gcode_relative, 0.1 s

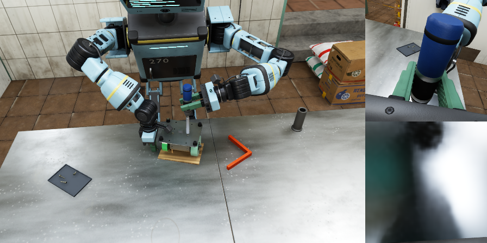R 517 -95 12, 1 5 -100, 99 -17 0, 3. L 558 38 277, 3 -97 -25, -100 -3 0, 31. Base. Camera 1383 -7 948, -74 3 -67, 7 100 -3

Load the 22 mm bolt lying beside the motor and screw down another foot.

T1 G91 G1 X0.0 Y0.0 Z0.0 A0.0 B0.0 C0.0 S0.0
T2 G91 G1 X-0.5 Y0.1 Z-1.9 A0.0 B0.0 C0.0 S0.4
